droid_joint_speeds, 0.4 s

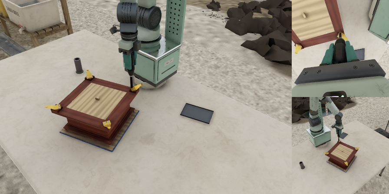R joints -2 8 30 134 -6 39 -68, 271 126 1045, 0 0 -100, -97 -25 0, 31. Camera 862 762 1583, -56 -52 -64, -68 73 0

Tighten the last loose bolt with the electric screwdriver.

[0.00, 0.00, 0.00, 0.00, 0.00, 0.00, 0.00, 1.00]
